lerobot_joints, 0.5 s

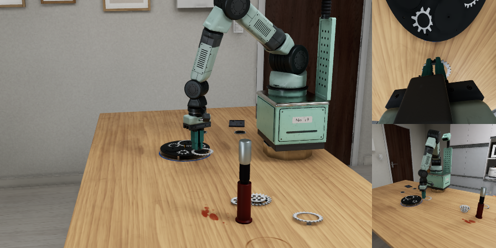R joints -30 48 -19 122 51 18 33, 381 65 73, 0 0 -100, -91 -42 0, 11. Camera 613 1656 594, -11 -96 -26, -99 12 -2
{"j1.pos": -30.1, "j2.pos": 48.2, "j3.pos": -19.1, "j4.pos": 121.9, "j5.pos": 51.4, "j6.pos": 18.0, "j7.pos": 32.5, "grip.pos": 12}

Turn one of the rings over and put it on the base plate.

{"j1.pos": -31.1, "j2.pos": 47.6, "j3.pos": -30.8, "j4.pos": 119.8, "j5.pos": 53.7, "j6.pos": 27.5, "j7.pos": 51.3, "grip.pos": 0}
